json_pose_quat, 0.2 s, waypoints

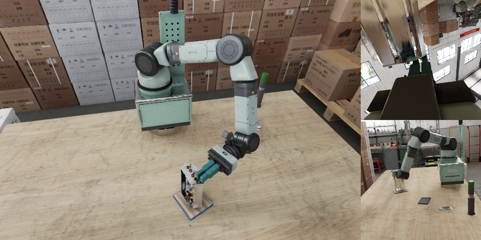R 493 70 190, 48 -87 -8, 88 48 0, 9. Camera 904 -67 800, -75 13 -65, 18 98 -1
{"arm": {"position": [0.493, 0.070, 0.190], "rotation": [0.584, 0.375, 0.633, -0.344], "gripper": 0.009}}

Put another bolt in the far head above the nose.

{"arm": {"gripper": 0.024}}
